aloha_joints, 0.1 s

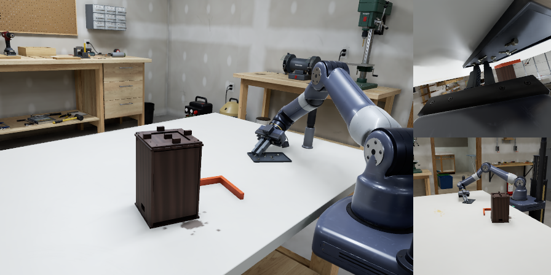R joints 37 73 47 45 98 47, 564 -180 19, 4 84 -55, -100 5 0, 11. Torso joints 405. Base. Camera -118 867 436, 64 -71 -29, -73 -68 6
[0.639, 1.273, 0.820, 0.779, 1.703, 0.817, 0.10, 0.405, 0.000, 0.000, 0.000]

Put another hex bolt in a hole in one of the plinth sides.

[0.636, 1.276, 0.824, 0.780, 1.697, 0.814, 0.10, 0.405, 0.000, 0.000, 0.000]
